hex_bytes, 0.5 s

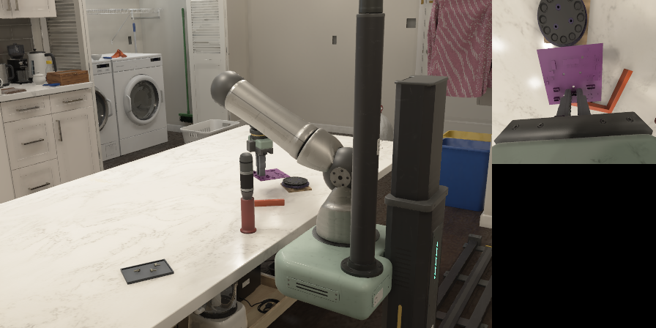R 36 524 1721, 0 100 0, 37 0 -93, 10. Base. Camera 604, -1 28 96, 100 3 0

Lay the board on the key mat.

BA96F282680D804EA1F36800800800
